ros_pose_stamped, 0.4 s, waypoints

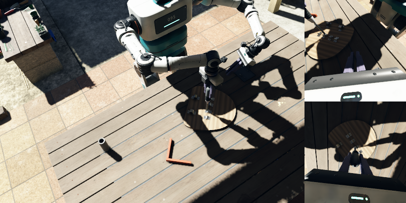R 513 -18 184, 1 0 -100, 100 -1 1, 31. L 402 225 79, -21 -62 -75, -94 34 -1, 8. Base. Camera 1113 -584 1287, -54 21 -81, 51 85 -12
right_pose: {position: {x: 0.5132, y: -0.0184, z: 0.1842}, orientation: {x: 0.710, y: 0.704, z: 0.001, w: 0.003}}
right_gripper: {position: 0.0314}
left_pose: {position: {x: 0.4024, y: 0.2252, z: 0.0789}, orientation: {x: 0.538, y: -0.767, z: 0.205, w: 0.284}}
left_gripper: {position: 0.0085}
base: {forward: 0.0000, left: 0.0000, turn_left: 0.000}

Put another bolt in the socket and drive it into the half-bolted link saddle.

right_pose: {position: {x: 0.5125, y: -0.0234, z: 0.1842}, orientation: {x: 0.710, y: 0.705, z: 0.001, w: -0.002}}
right_gripper: {position: 0.0218}
left_pose: {position: {x: 0.3782, y: 0.2989, z: 0.0723}, orientation: {x: 0.441, y: -0.893, z: 0.041, w: 0.078}}
left_gripper: {position: 0.0092}
base: {forward: -0.0001, left: 0.0000, turn_left: 0.000}
